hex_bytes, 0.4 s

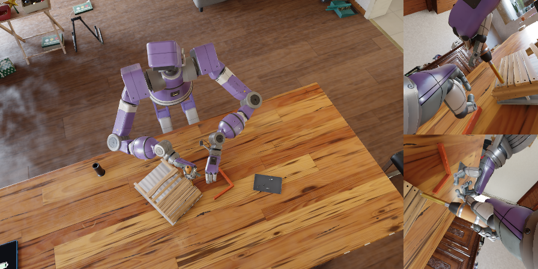R -152 1432 625, 15 37 -92, 98 4 18, 0, tips 66 96 79, 21 31 75, 5 28 62, -11 27 54. L -69 1531 684, -8 89 -45, 16 46 88, 3, tips 17 -34 107, 18 -60 107, 6 -43 74, -10 -40 66. Base. Camera 2397, -6 84 53, 100 7 0

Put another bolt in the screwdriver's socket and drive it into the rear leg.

80B7FE818800800800FFF800800800800800800800800800800800800800800800800800800F92800800800800800800800800800800800800800800800
